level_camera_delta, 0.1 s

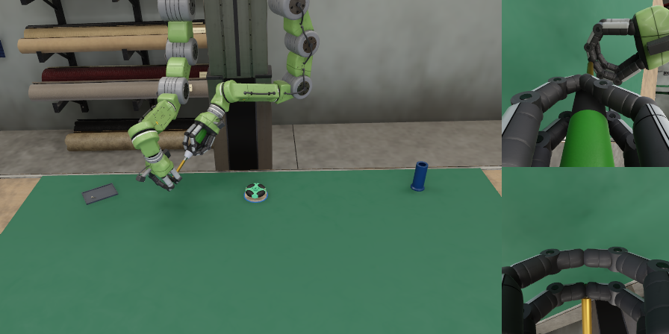R -318 900 1263, 13 95 29, -80 -7 60, 0, tips 18 -6 129, 18 5 128, -18 7 129, -18 -7 129. L -239 823 1359, -53 60 -60, -63 -75 -21, 0, tips 21 0 142, 18 -7 146, -18 2 141, -18 10 146. Base. Camera 963, -2 55 83, 100 3 0

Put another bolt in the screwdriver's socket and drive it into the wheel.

R497502497500500500501t500504497i500492496m500490494r500510494 L501499501t497476483i500546462m500533472r500455465 B500500500
